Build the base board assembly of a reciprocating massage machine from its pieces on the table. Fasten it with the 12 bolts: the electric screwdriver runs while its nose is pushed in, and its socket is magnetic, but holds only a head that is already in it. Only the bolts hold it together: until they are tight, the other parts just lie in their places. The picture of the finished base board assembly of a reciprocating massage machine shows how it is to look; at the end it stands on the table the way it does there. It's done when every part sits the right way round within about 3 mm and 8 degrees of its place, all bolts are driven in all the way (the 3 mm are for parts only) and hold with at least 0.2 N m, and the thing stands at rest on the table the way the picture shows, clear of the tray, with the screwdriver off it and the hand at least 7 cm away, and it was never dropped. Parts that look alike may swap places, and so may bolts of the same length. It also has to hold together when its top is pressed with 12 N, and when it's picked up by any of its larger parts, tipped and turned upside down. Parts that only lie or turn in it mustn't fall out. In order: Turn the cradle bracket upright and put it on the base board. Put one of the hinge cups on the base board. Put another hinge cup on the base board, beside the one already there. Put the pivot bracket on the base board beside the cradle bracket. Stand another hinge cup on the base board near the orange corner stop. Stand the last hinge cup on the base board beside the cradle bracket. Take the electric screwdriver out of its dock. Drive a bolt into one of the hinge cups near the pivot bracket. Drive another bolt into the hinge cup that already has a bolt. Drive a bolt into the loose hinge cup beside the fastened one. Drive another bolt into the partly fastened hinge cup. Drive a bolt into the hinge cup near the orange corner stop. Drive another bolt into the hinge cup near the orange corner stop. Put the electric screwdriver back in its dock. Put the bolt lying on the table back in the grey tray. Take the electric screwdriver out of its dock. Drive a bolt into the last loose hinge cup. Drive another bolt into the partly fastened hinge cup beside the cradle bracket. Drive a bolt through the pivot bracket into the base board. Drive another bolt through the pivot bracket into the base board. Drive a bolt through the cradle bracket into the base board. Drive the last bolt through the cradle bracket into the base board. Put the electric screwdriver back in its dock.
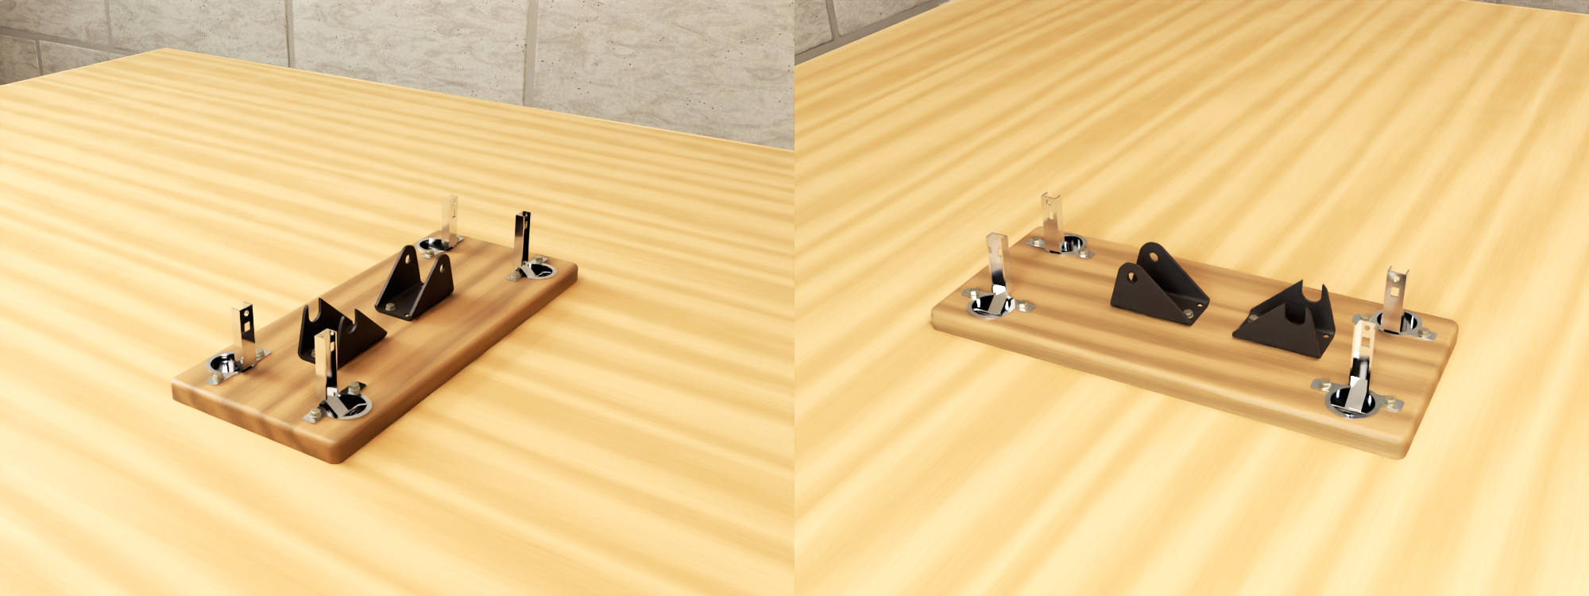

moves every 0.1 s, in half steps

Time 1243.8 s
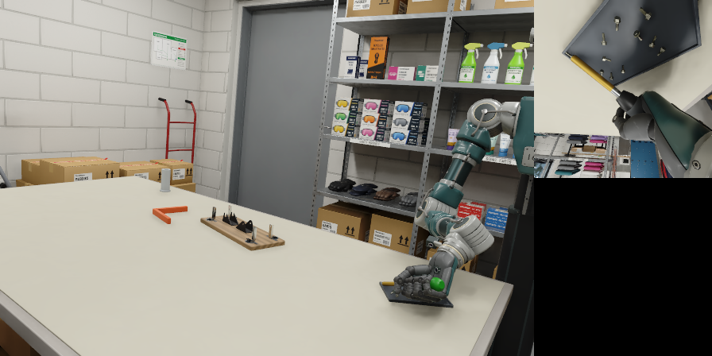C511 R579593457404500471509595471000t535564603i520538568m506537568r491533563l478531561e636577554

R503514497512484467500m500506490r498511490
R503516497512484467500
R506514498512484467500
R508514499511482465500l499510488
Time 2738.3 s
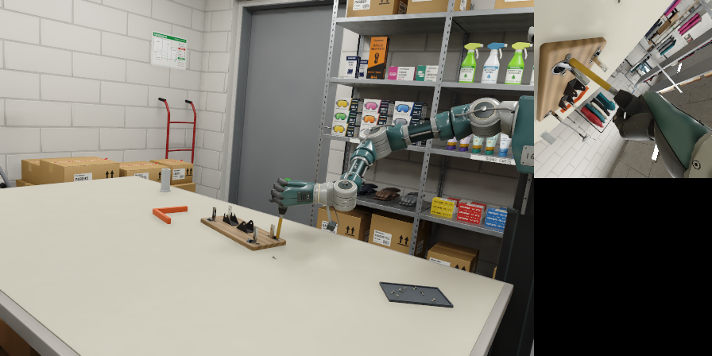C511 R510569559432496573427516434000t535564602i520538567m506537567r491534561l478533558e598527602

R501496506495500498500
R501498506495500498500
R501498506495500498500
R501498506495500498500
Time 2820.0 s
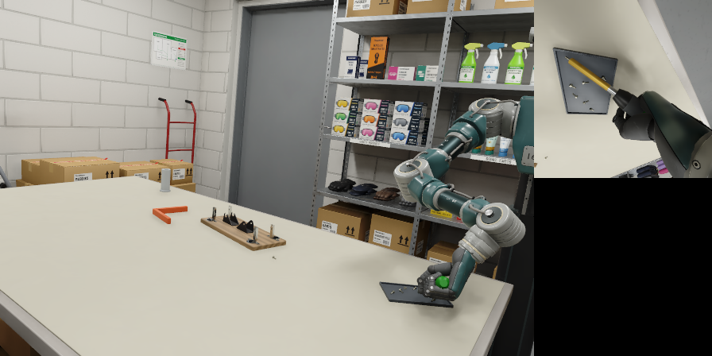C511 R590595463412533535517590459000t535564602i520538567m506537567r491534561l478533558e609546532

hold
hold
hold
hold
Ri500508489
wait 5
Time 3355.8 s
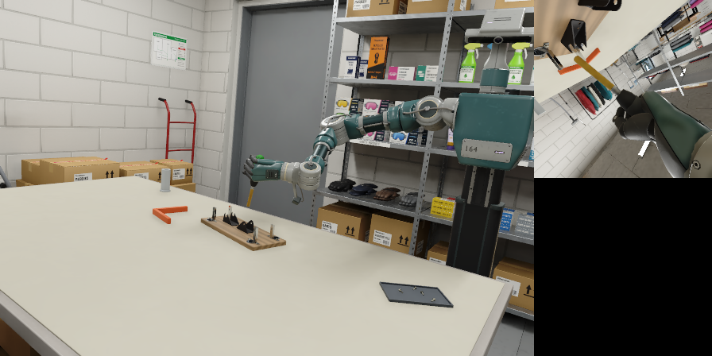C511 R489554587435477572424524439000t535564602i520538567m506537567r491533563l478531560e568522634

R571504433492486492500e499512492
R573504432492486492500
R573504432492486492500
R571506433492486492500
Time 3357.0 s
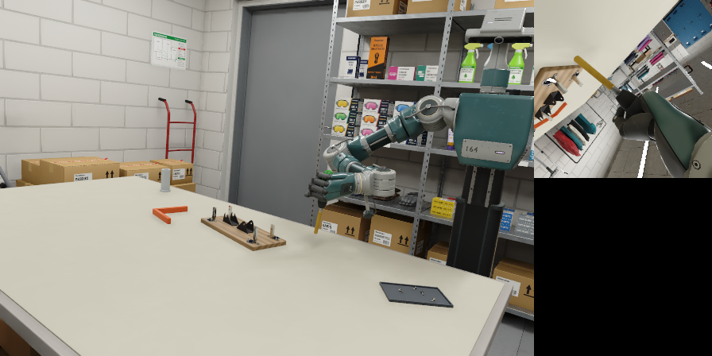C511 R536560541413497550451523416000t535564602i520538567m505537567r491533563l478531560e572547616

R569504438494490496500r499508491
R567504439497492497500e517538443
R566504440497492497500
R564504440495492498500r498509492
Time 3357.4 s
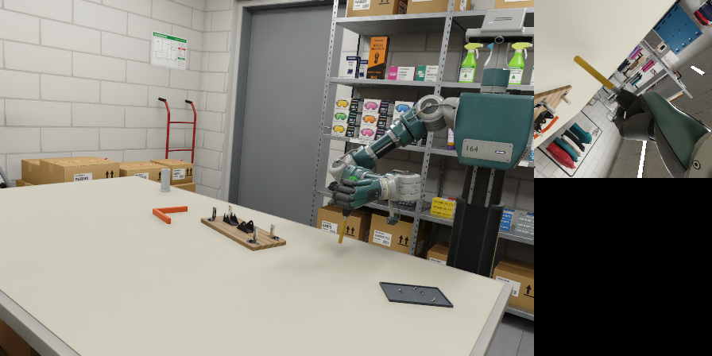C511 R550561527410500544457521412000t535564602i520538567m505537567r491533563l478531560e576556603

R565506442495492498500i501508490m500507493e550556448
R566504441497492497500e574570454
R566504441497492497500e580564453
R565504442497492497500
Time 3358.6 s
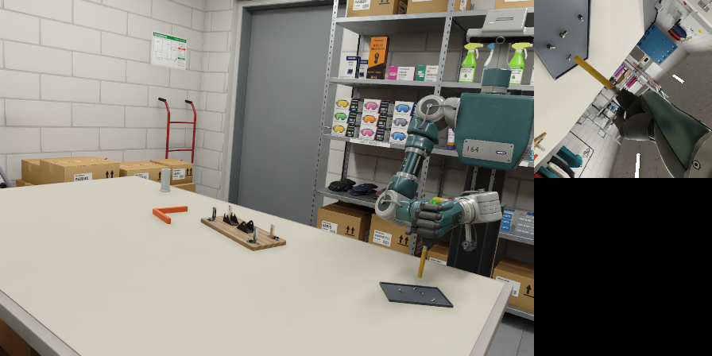C511 R589567490405506531471516406000t535564602i520538567m505537567r490533563l478531560e611577570

R512530493497494497500
R504524498497494497500l500508488
R500512500
Rr500509492
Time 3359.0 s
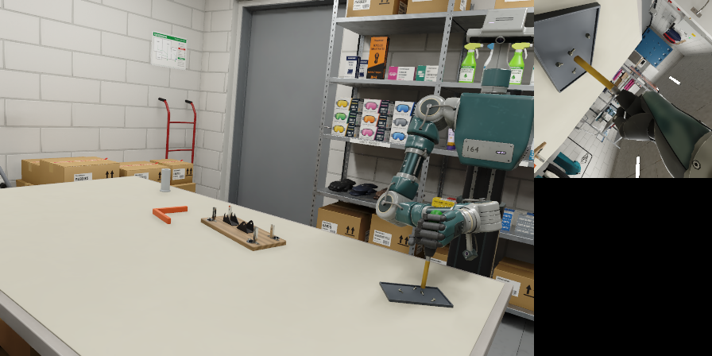C511 R590572488404508527474514404000t535564602i520538567m505537567r491533563l478531560e612577572

hold
R503498501
hold
hold
Rm500508493
Rr499509492
hold
hold
Rr498508492
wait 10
Rr499509492
hold
hold
hold
hold
hold
hold
hold
hold
hold
Rr500508491
hold
hold
hold
Rm499507492
Rr499509492
hold
hold
hold
hold
Rr498508492
hold
hold
hold
Rm500508493
hold
hold
hold
Rr499509492
hold
hold
hold
hold
hold
hold
hold
hold
Rr500509492
hold
Rm500507493
hold
hold
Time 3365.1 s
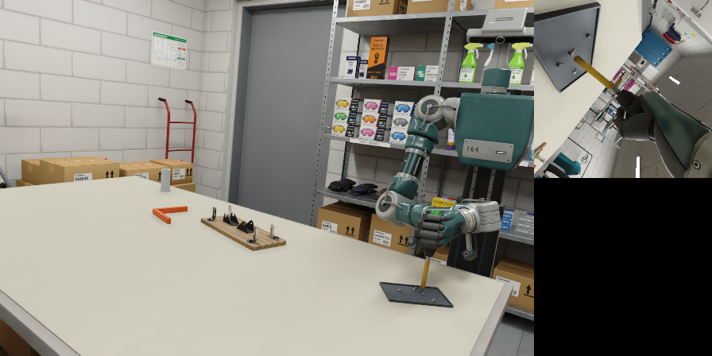C511 R590572488404508527474514404000t535564602i520538567m505537567r491533563l478531560e612577572

hold
Rr499508491
hold
Rr498508491
hold
hold
hold
Rr499509492
Rm500507492
hold
hold
hold
hold
hold
hold
hold
hold
Rm500508493
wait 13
Rm499507493
hold
hold
hold
hold
hold
hold
hold
hold
Rm500507493
hold
hold
hold
hold
hold
Rl500509489
hold
hold
Rr500509492
hold
hold
hold
hold
Rm500507492r499508492l499508488
hold
hold
Rr498508492
hold
hold
Rl500509488
hold
hold
hold
hold
Rm500508493
Rr499508491
hold
hold
hold
hold
Rr500509492
hold
hold
hold
hold
hold
Rr499508492
hold
hold
R503500501r498508492
R503504501
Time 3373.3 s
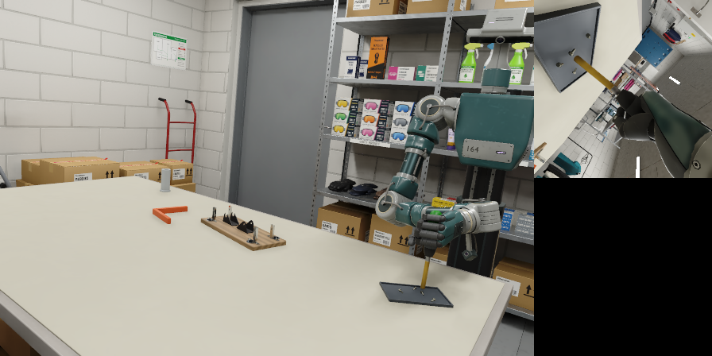C511 R590573488404508527474514404000t535564602i520538567m506537567r491533563l478531560e612577572

R502506499
R502508499
R503508501
R503506501
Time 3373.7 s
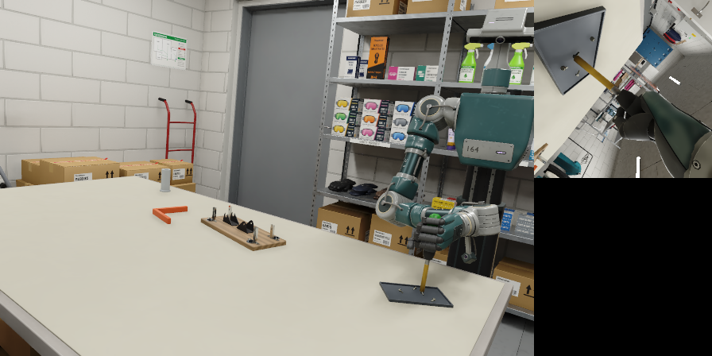C511 R590575488404508527474514404000t535564602i520538567m506537567r490533563l478531560e612578572

R503504501
Rm499507492
hold
Rr499509492l500508487
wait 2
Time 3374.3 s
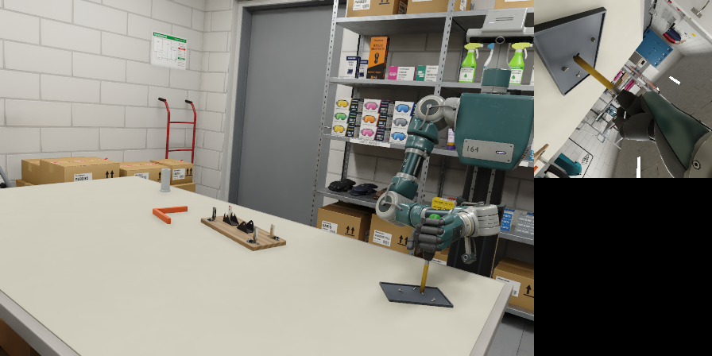C511 R590575488404508527474514404000t535564602i520538567m505537567r490533563l478531560e612578572

Rr500509492
hold
Rm500507493l500508488
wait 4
Rr499508492
hold
Rm500508493
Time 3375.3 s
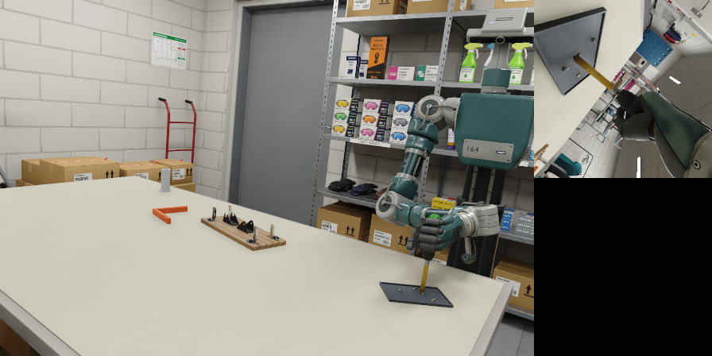C511 R590575488404508527474514404000t535564602i520538567m505537567r491533563l478531560e612578572

R504500498498498501500
R505500496498492501500
R505500491501484502500r498508492
R505500485501474502500
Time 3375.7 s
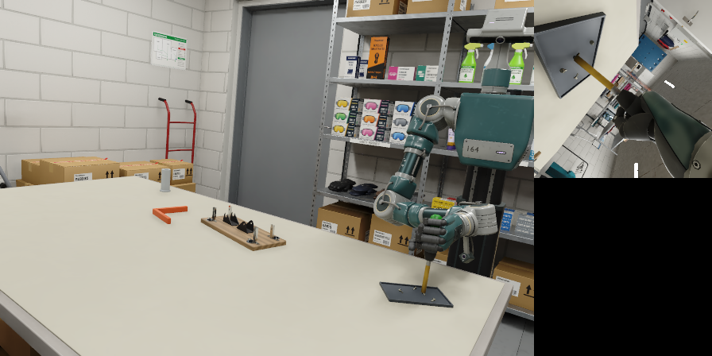C511 R591575487402508519483514402000t535564602i520538567m505537567r491533563l478531560e611578574

R507502480500466500500
R508502477500462500500e455488528
R509502475500462500500l501508489
R511502474500464500500
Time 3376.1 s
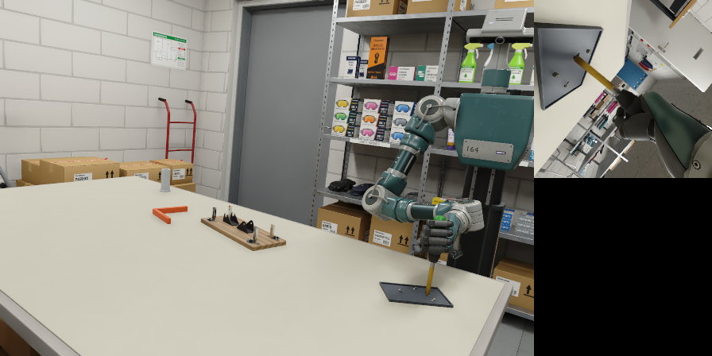C511 R592575480401509491510514401000t535564602i520538567m505537567r490533563l478531560e602575580

R514500472501466502500r499509492
R514500472499468503500
R515500474498470501500
R515500474500472500500r500509492
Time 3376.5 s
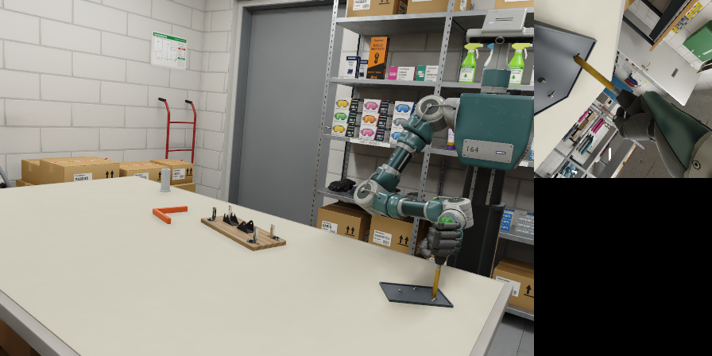C511 R594575474405508471530513406000t535564602i520538567m505537567r490533563l478531560e596572583

R514500472501472502500
R514500472499474503500
R515500474498474501500
R516502476498476501500
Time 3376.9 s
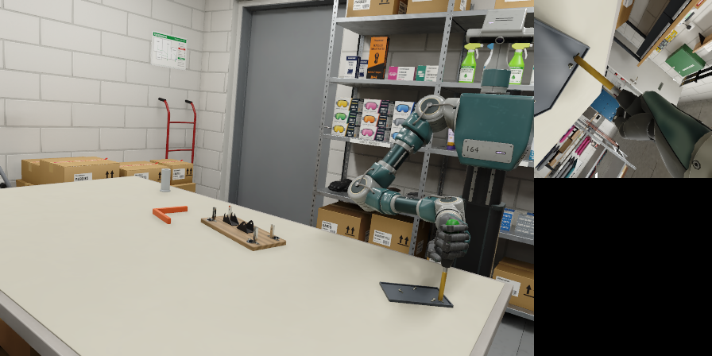C511 R598575467413508451550514414000t535564602i520538567m505537567r491533563l479531560e590569583

R515502479498482501500l500508489e480484493
R513500484500488500500
R510500487
R509500492499498503500
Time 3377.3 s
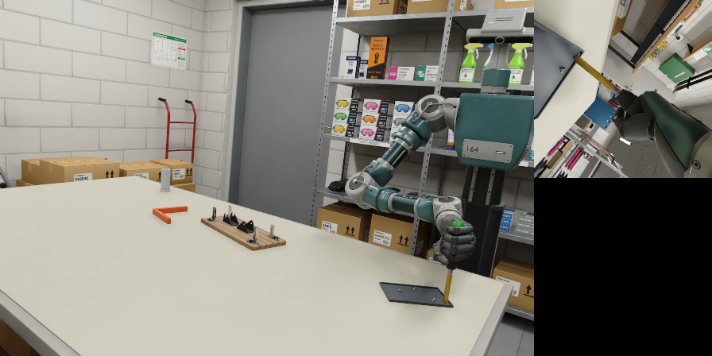C511 R600575463417509444556514419000t535564602i520538567m505537567r491533563l478531560e587567582

R508500494r499508491
R507498495
hold
R504494498
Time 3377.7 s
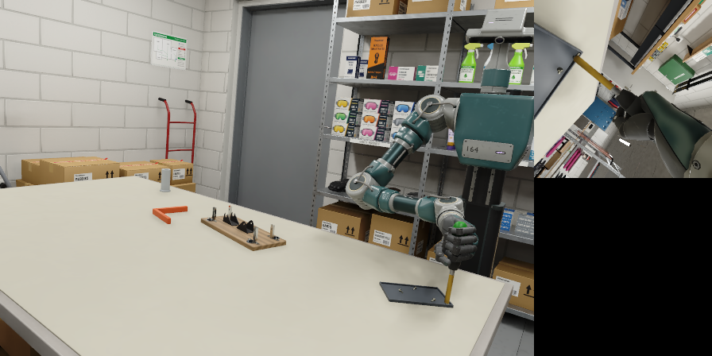C511 R601575463418508444557515419000t535564602i520538567m505537567r491533563l478531560e587567580

R501488502497502499500
R495480504496508495500r498509492
R488476512493516490500
R480480519492524482500
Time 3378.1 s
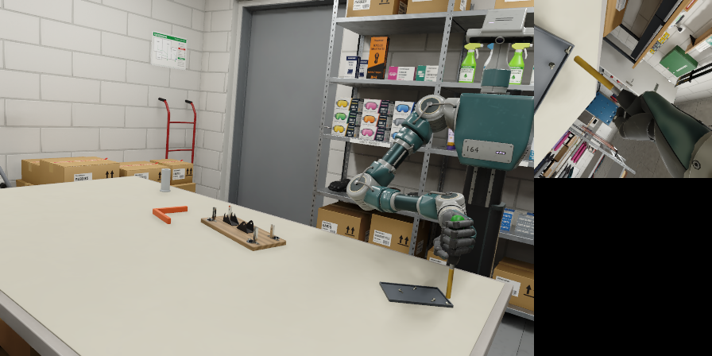C511 R599571465414511450551509414000t535564602i520538567m505537567r490533563l478531560e588567581

R472490525494532475500
R466504527494536470500
R467516529495538467500
R468524531497540467500r499509492
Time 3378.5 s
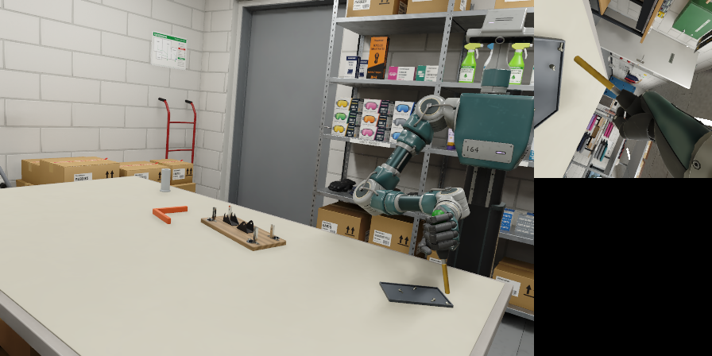C511 R590574472408530474526496404000t535564602i520538567m505537567r490533563l478531560e595572582

R470528532498540464500
R474530531501538462500l499508489
R477532527503536462500
R480532526506536463500e523508482
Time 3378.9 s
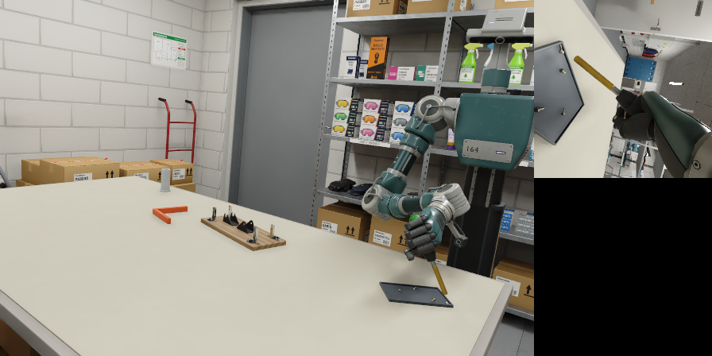C511 R584582479417555499497494400000t535564602i520538567m505537567r490533563l478531560e602575581

R483534527507534460500l500508489
R485534526509532459500r500509492
R489536524512530458500
R492536521512528458500e502496475
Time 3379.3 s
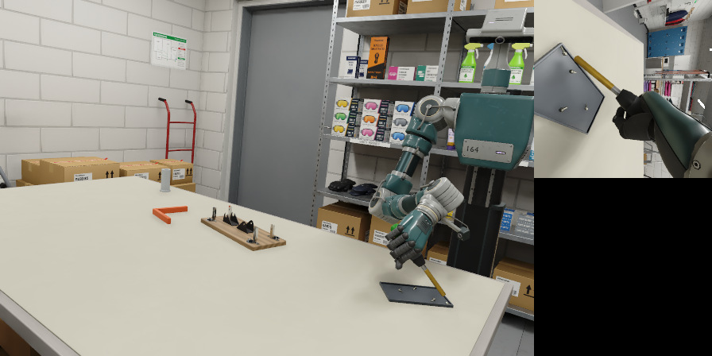C511 R581592486440577522473506404000t535564602i520538567m505537567r491533563l478531560e607577577

R493536520514526457500e485488476
R493534520516526456500e477484477
R498532516515524459500e479484476
R500534515516520461500m500507492
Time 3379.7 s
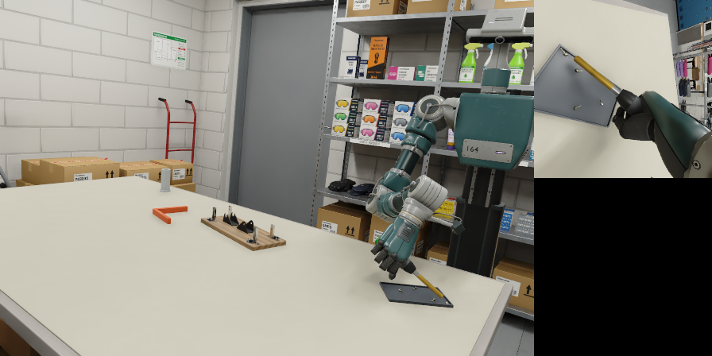C511 R581600490472587540461528412000t535564602i520538567m505537567r491533563l478531560e603574572

R503532512512514467500l500508488e487490486
R503522507508508479500r498508491
R501512506504504490500e486492497
R503504501
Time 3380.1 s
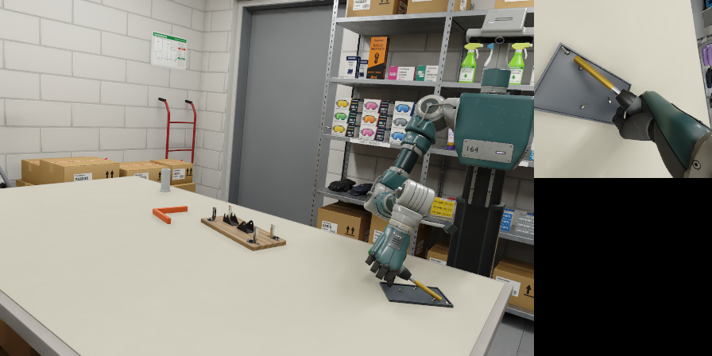C511 R582605492487587547461539417000t535564602i520538567m506537567r490533563l478531560e601572570

hold
Rr499509492
hold
Rm500508493
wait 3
Re471486504
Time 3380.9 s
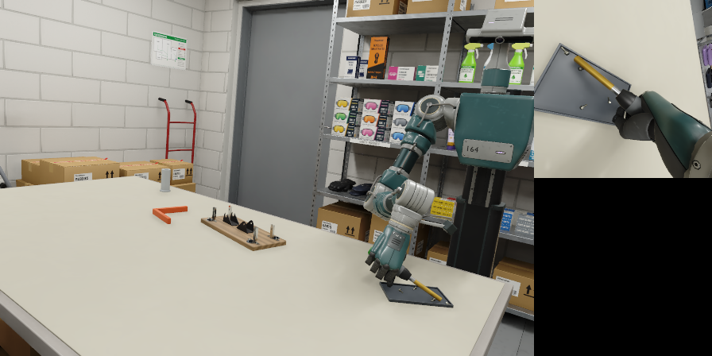C511 R582605492487588547461539416000t535564602i520538567m506537567r491533563l478531560e600572570

Re442468507
Re432458505
Rl501508488e436454503
Re439450500
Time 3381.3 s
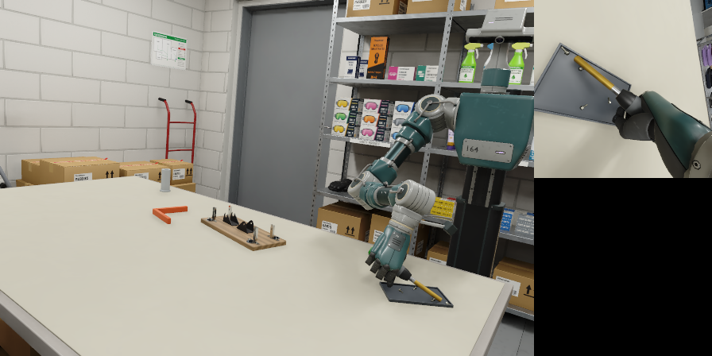C511 R582605492486587547461539416000t535564602i520538567m506537567r491533563l478531560e587564571

Re442448496
Re445446493
Re450444491
Rl500508489e454442489
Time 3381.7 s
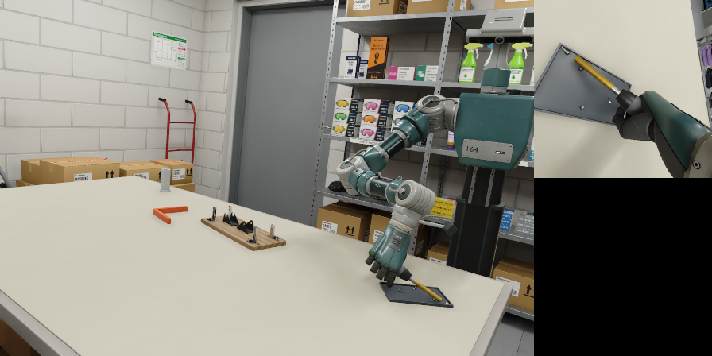C511 R582605492486587547461539416000t535564602i520538567m506537567r491533563l479531560e576552570

Re459440485
Re464438483
Re468436481
Rm499507493e474442480
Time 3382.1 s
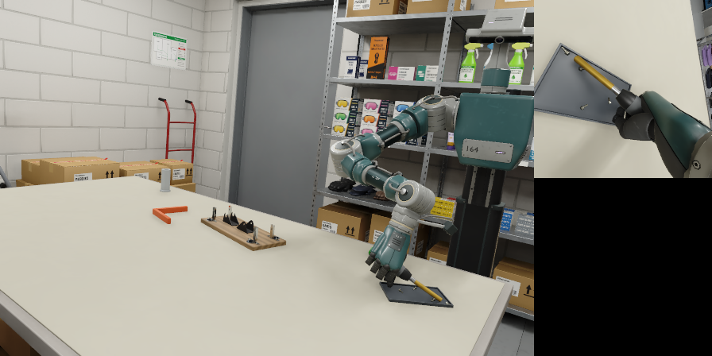C511 R582605492487587547461539416000t535564602i520538567m506537567r491533563l478531560e567539567

hold
Rr500509492
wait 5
Rr499509493
hold
hold
Rr498508492
Rm500508493l499508489
hold
Rl500508489
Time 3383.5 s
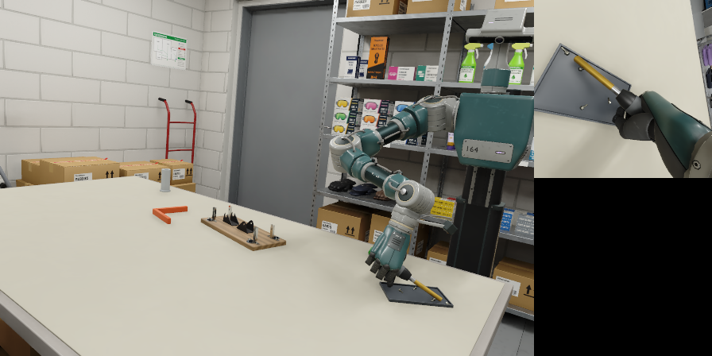C511 R582605492487588547461539416000t535564602i520538567m506537567r491533563l478531560e566535565

hold
hold
hold
hold
hold
Rr500508492
hold
hold
hold
Rm500507493
hold
hold
hold
hold
Rr499508492
hold
hold
hold
Rl500508488
hold
hold
hold
Rr498508492
hold
hold
hold
hold
hold
hold
Rr499509492
hold
hold
Rr500508492
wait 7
Rr499508492
hold
Rl501508488
hold
hold
hold
hold
Rr498508492
Rl500508489
hold
hold
hold
hold
Rr499509492
hold
Rl500508489
hold
hold
Rr500509492
hold
hold
hold
hold
hold
Rl499508489
Rr499508492
hold
Rl500508489
hold
Rr498508492
hold
hold
hold
hold
hold
Rr499509492
hold
hold
Rl500508488
hold
hold
Rr500509492
hold
hold
hold
hold
hold
Rr499508492
hold
hold
hold
Rr498508492l501508488
hold
hold
hold
Rl500508488
hold
Rr499509492
Rm499507493l500508489
hold
hold
hold
hold
Rm500507493r500509492
hold
hold
hold
hold
hold
hold
Rr499508492
hold
Rm500507493
hold
hold
hold
Rr498508492
hold
hold
hold
hold
hold
Rr499509492
hold
hold
hold
hold
Rr500509492
hold
Rl499508489
hold
hold
Rl500508489
hold
Rr499508492
hold
hold
hold
Rr498508492
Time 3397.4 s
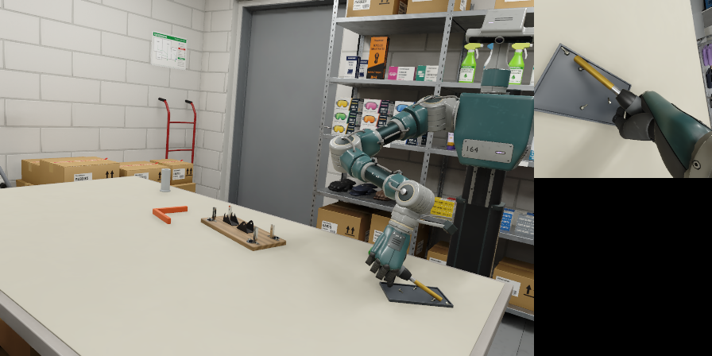C511 R582605492487588547461539416000t535564602i520538567m505537567r491533563l478531560e566535565

R502494499
R504488498499500503500
R503474497495496509500
R502462495492492517500e490480498
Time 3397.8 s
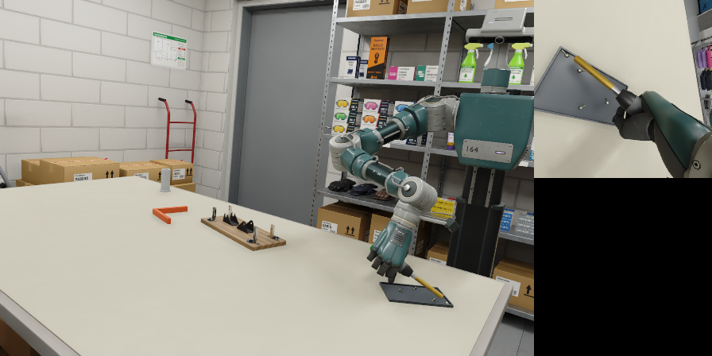C511 R582602491482588544461535415000t535564602i520538567m505537567r490533563l478531560e566534565

R499456494488488527500
R500456489485484532500r499509492
R502460488485480537500
R503464486484478539500
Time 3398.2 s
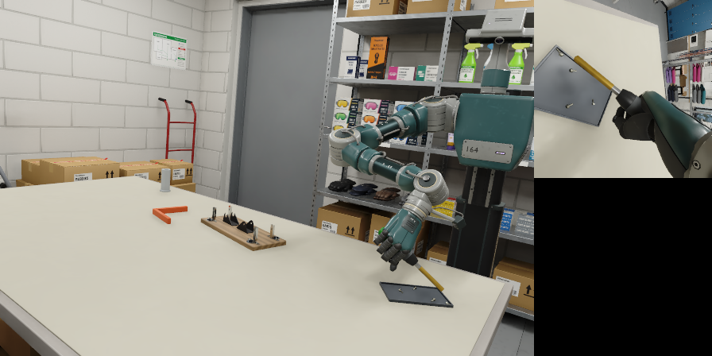C511 R580594489459585533465519408000t535564602i520538567m505537567r490533563l478531560e564531564

R505466485484476539500l501508488
R506464484484474539500
R508464483486472539500r500509492
R512466482489472535500e499482487
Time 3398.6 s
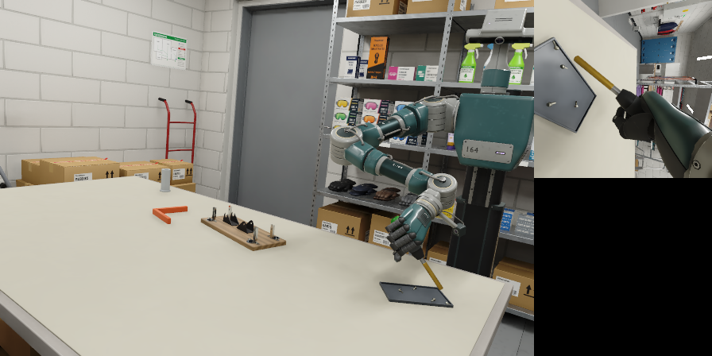C511 R580585484428569510484498401000t535564602i520538567m505537567r491533563l479531560e564529562

R514466481491470536500
R514466481491468536500l500508489
R518468481493468534500
R520468481494466533500
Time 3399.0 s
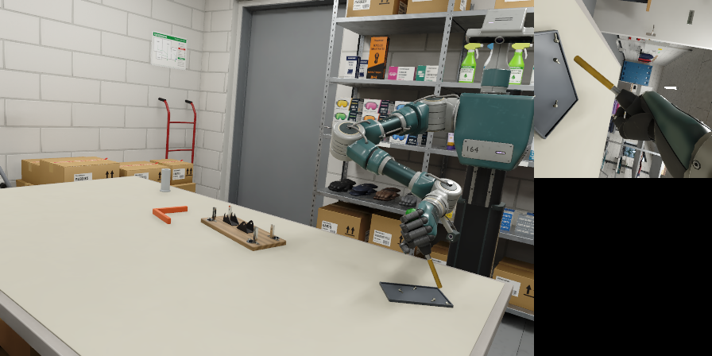C511 R583577479413547487509491401000t535564602i520538567m505537567r491533563l479531560e564525560

R524470479497466534500
R525470476499464533500r499508492e495472489
R527474476500464530500
R527476478502464530500
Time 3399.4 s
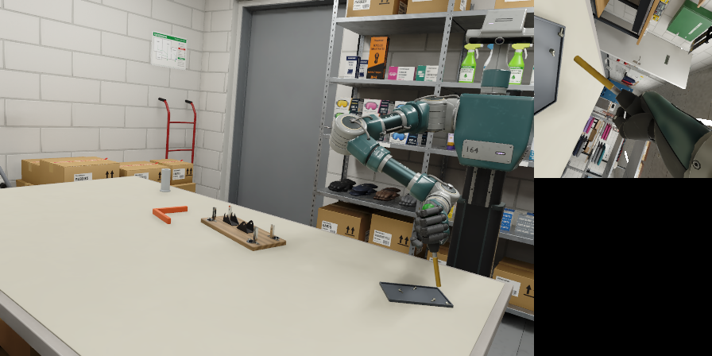C511 R588570473410525463537496407000t535564602i520538567m505537567r491533563l479531560e563520557

R530482479505464528500r498508492
R532486478507464527500e496466491
R529502481506468524500l499508489
R525516483505474517500
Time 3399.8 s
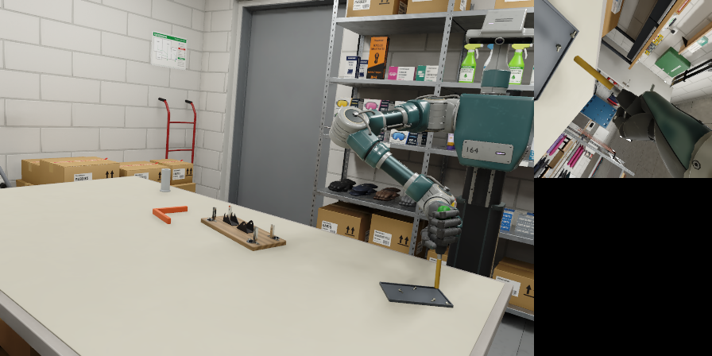C511 R594569467419509442559510420000t535564602i520538567m505537567r490533563l478531560e563515555

R519522488505482511500
R512518493502490506500
R506510499503494501500l500508489e501510506
R503502501r499509492
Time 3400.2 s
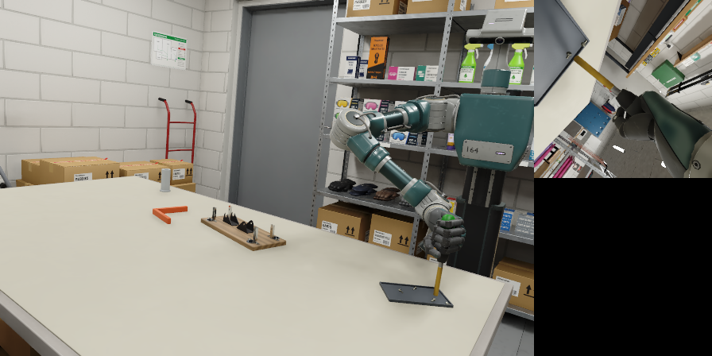C511 R596572466423507437564514424000t535564602i520538567m505537567r490533563l478531560e564516555

hold
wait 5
Rr500509492
Re500506504
Re496532526
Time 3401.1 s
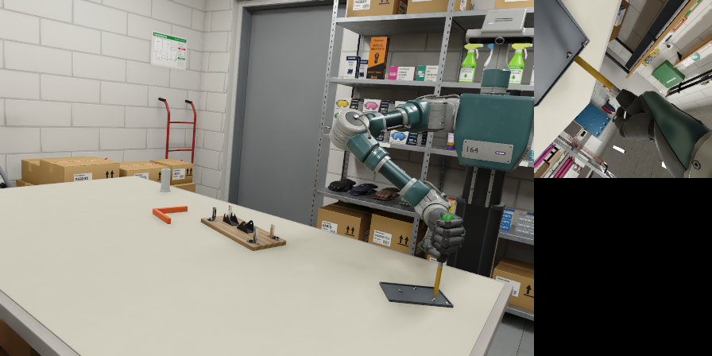C511 R596572466423507436564514424000t535564602i520538567m505537567r491533563l478531560e563517556

R504500500502500499500e496556547
Rl500508488e499566555
Re505564552
R503498501r499508492e510564550
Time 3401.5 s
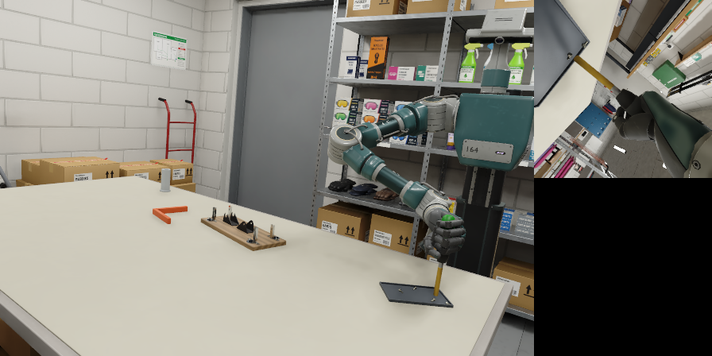C511 R596572466423508437564514424000t535565602i520538567m505537567r491533563l479531560e563530566

Re514562548
Re520562546
Rr498509492e525560544
Re531558541
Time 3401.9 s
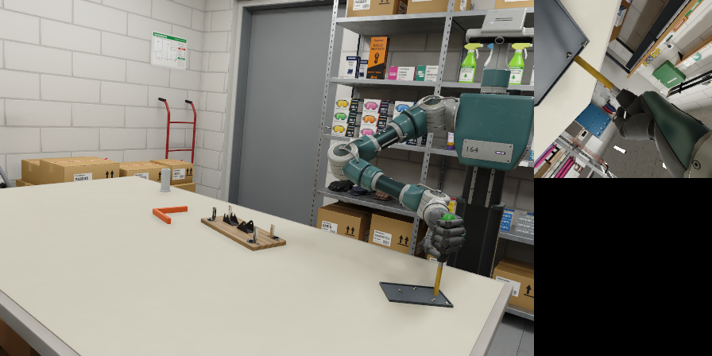C511 R596572466423508437564514424000t535565602i520538567m505537567r491533563l479531560e568544576

Re533558538
Re537556536
Re543556534
Re546554531
